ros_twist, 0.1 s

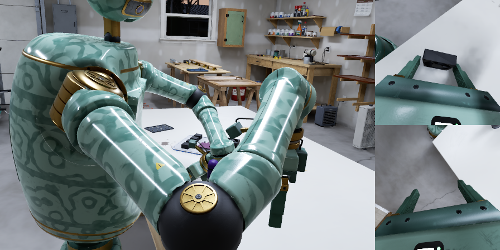R 412 -276 251, -1 0 -100, 22 98 0, 96. L 287 248 43, -51 49 -71, 69 73 0, 81. Base. Camera 210 -794 557, 7 96 -28, 100 -6 4

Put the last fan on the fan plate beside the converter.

right_twist: {linear: {x: 0.000, y: 0.000, z: 0.000}, angular: {x: 0.00, y: 0.00, z: 0.00}}
right_gripper: {position: 0.096}
left_twist: {linear: {x: -0.002, y: 0.001, z: -0.005}, angular: {x: 0.00, y: 0.00, z: 0.00}}
left_gripper: {position: 0.081}
cmd_vel: {linear: {x: 0.000, y: 0.000}, angular: {z: 0.00}}
